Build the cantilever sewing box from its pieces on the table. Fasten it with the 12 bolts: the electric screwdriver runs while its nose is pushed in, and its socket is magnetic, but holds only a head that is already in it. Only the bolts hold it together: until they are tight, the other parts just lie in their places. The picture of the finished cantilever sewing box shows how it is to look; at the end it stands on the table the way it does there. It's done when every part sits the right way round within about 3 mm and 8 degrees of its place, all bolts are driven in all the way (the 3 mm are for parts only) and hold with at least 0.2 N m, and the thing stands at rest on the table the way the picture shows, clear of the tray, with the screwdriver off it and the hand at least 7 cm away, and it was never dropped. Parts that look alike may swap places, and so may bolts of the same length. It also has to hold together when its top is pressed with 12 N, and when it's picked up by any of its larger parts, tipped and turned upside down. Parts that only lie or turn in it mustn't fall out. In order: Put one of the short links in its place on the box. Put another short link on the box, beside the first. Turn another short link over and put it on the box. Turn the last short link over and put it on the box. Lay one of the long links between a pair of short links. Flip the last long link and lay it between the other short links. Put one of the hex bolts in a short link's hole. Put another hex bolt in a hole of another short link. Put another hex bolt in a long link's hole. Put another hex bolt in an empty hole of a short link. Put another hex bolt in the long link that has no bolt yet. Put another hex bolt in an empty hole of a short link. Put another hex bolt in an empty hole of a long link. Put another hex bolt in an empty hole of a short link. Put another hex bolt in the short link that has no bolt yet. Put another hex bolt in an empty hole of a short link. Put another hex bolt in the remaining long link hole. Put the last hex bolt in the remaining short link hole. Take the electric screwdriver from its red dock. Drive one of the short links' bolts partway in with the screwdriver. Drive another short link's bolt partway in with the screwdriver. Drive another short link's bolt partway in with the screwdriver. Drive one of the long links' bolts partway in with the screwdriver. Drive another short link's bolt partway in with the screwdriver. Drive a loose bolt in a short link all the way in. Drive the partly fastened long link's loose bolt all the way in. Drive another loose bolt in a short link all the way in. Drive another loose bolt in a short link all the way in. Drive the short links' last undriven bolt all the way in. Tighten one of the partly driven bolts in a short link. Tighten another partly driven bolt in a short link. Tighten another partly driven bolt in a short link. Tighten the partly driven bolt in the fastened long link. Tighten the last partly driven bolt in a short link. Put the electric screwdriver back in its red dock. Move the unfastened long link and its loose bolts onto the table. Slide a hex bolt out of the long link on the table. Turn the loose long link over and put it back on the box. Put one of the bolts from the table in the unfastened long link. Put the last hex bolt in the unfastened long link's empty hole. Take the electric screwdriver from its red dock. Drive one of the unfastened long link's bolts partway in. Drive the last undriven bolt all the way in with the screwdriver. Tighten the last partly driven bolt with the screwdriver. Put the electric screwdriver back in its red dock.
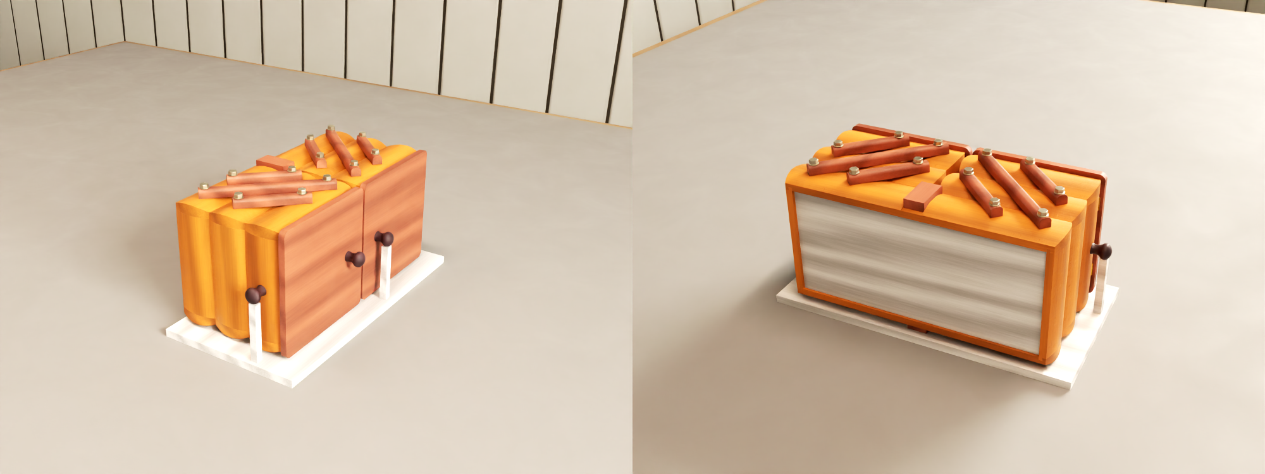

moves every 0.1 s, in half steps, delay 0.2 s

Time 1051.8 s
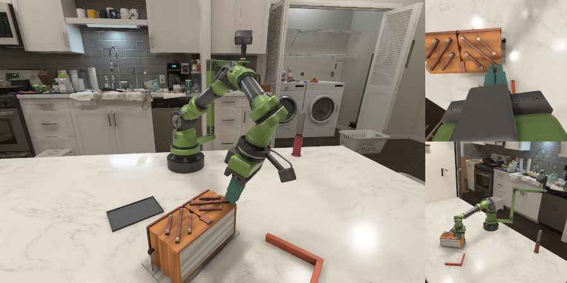C519 R511578360474595516555501583006e515508426

R496500503
hold
R497500496
R501500494
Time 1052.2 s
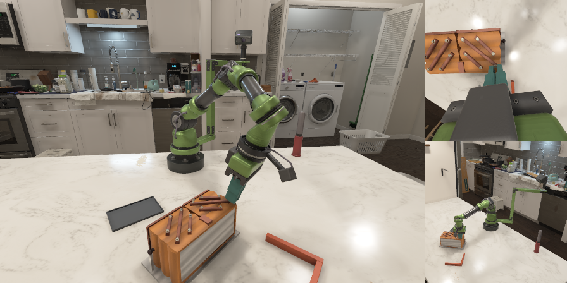C519 R511578360474595516555502583006e516507427

R502502498
R504502501
R503500504
R501500504
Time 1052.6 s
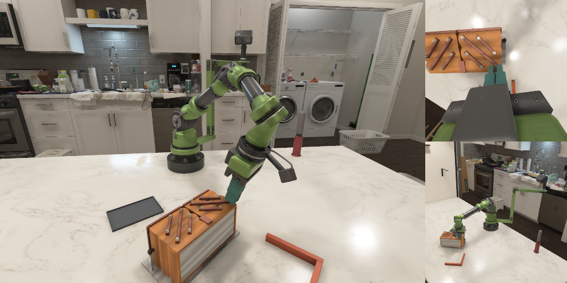C519 R511578359474595516555501583006e515508426

hold
R500500498
hold
hold
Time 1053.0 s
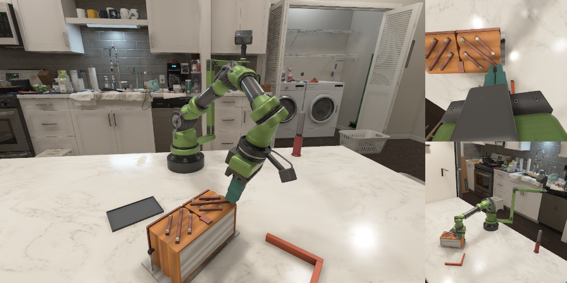C519 R511578360474595516555502583006e516508426

hold
hold
hold
hold
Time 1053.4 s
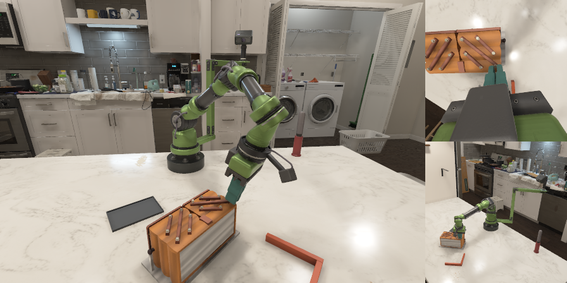C519 R511578360474595516555502583006e516508426

hold
hold
hold
R500502500
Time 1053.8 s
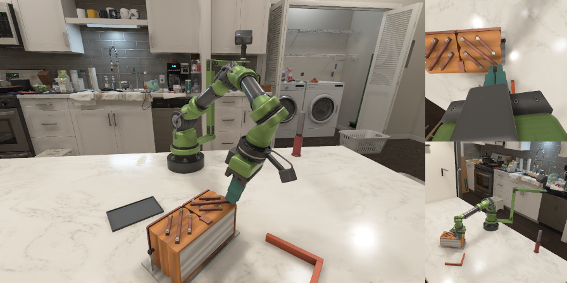C519 R511578360474595516555502583006e516508426

R500504498
hold
R499502496
R499500496
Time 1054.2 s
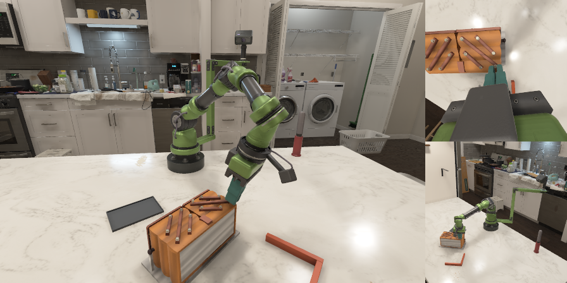C519 R511579360474595516555502583006e516508426

R499500496
R499500496
R501500496
R502502498
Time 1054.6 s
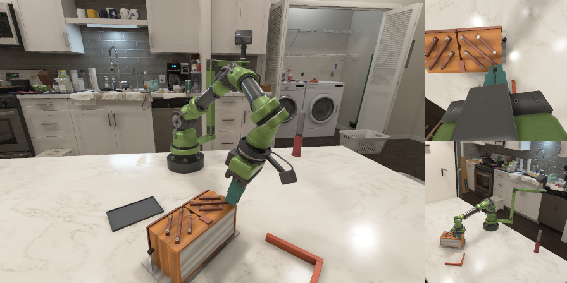C519 R511579359474595516555501583006e516508425

hold
R500504500
hold
R500502498
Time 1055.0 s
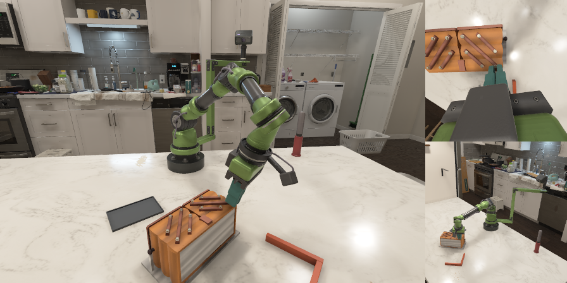C519 R511579358474595516555501583006e516509425

hold
hold
R502502500
R502502502
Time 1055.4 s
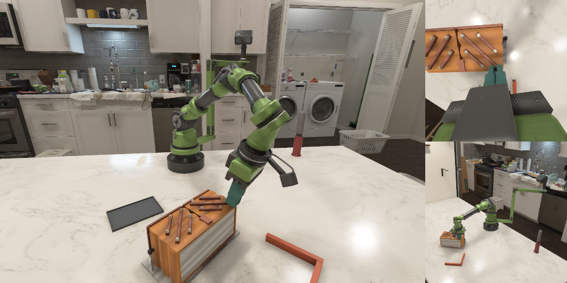C519 R511580358474595516555501583006e516509425

R500500502
R498500500
hold
R498500498
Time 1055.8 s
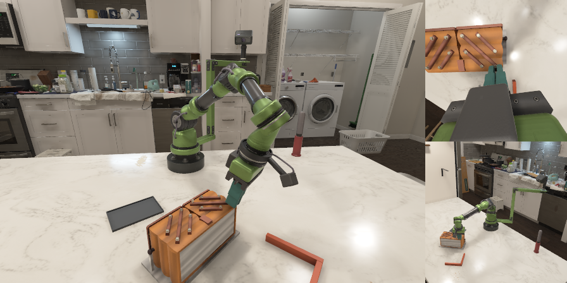C519 R511580358474595516555502583006e516509425

R499500496
R500500498
hold
hold
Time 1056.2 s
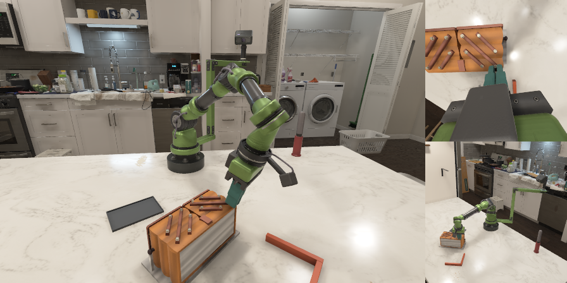C519 R511580358474595516555501583006e516509425

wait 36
R502498502
hold
hold
hold
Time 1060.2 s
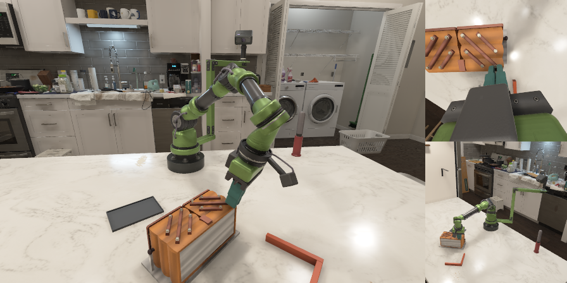C519 R511579358474595516555502583006e516509425

R500502500
hold
R500502500
hold
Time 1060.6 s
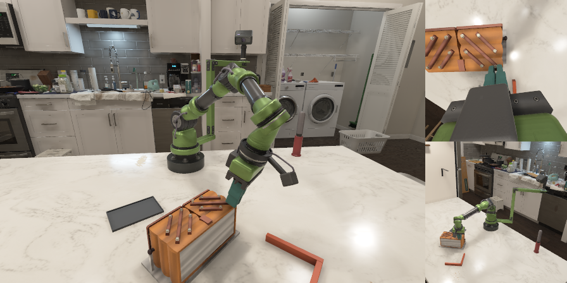C519 R511579358474595516555502583006e516509425

R498500500
hold
R498502498
R500502498
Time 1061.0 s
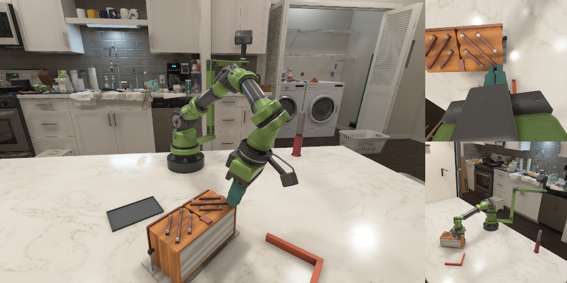C519 R511580358474595516555501583006e516509425

R502502498
R502502500
R502502502
R500502502
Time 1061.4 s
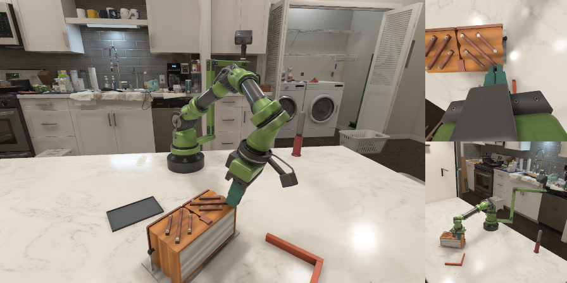C519 R511580358474595516556501583006e516509425

hold
hold
hold
hold
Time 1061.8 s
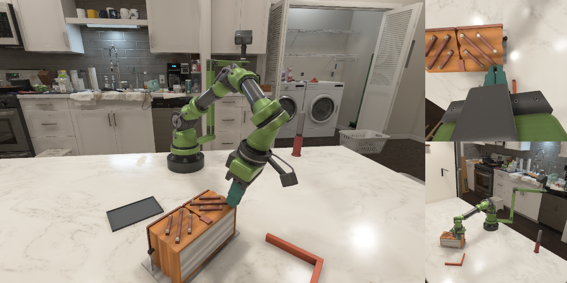C519 R511580358474595515555502583006e516509425

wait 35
R500502500500500500515
R500502500500500500505
hold
hold
hold
hold
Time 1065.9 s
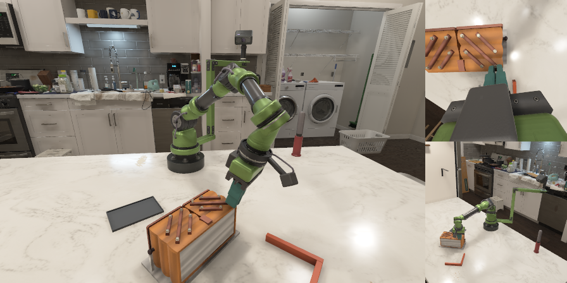C519 R511580358473595516555502583012e516509425

R500498500
R500488500
R502476500500498500500
R504462501500486500500
R510450508500472500540
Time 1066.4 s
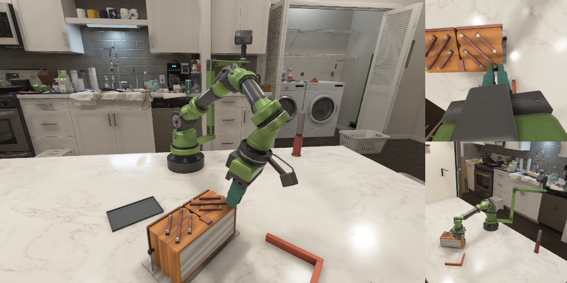C519 R511578359473595516555502583011e515508425

R528442519502458500540
R544442528502448502540
R558446536500442502537
R565450545500442500500
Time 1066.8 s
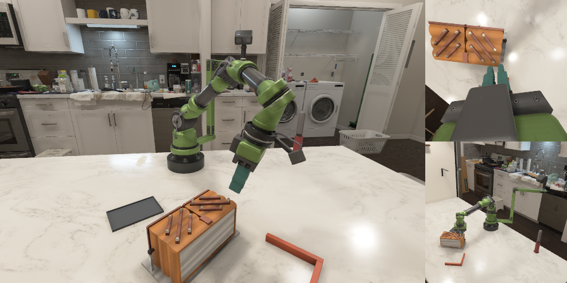C519 R516567361471595509533501594022e514502433

R571456552500442500500
R576464557500442502500
R576468561500444502500
R575470565502444500500
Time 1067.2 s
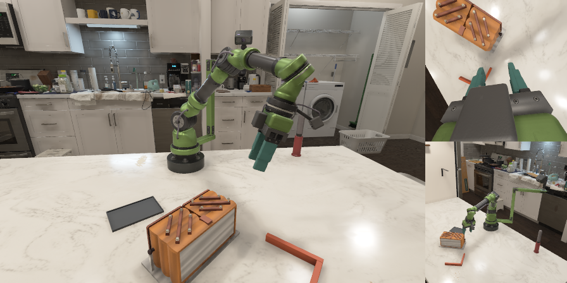C519 R530557372469595495489502599052e514494446

R574472568502446500500
R572474570500448502500
R570476570500448502500
R570478570500448500500
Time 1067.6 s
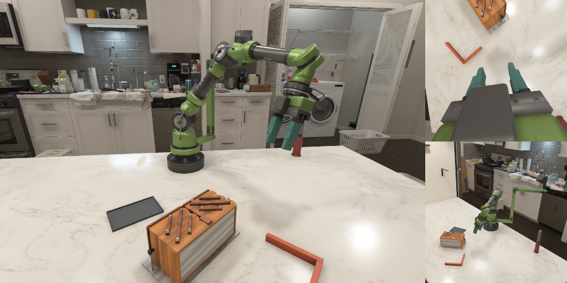C519 R545551384473595484453501588052e512490454

R569482575500448500500
R570484579500448500500
R568486579500450500500
R568486579500450500500
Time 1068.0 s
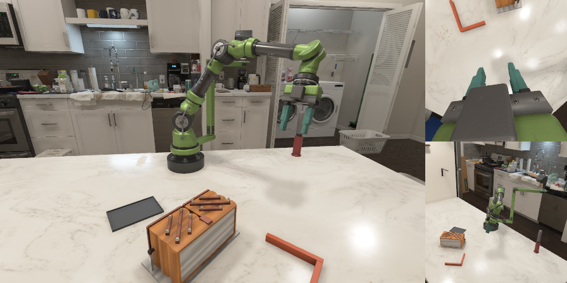C519 R562546402481595473419501559052e509487463

R564488580500450500500
R560488584500450500500
R559486587500450500500
R557486587500450500500
